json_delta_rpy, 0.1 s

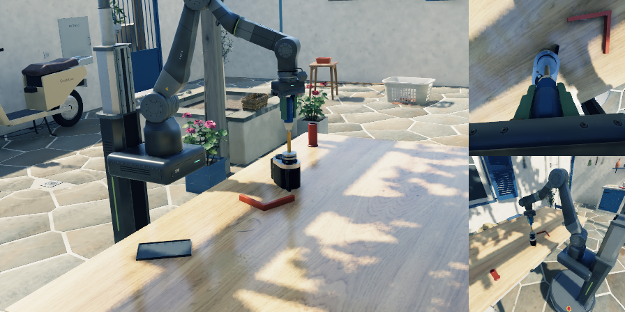R 563 72 1019, 0 0 -100, -43 -90 0, 30. Base. Camera 1388 -1584 1441, -51 81 -29, 85 52 -5

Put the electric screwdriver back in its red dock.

{"arm": {"grip": 0.18}}
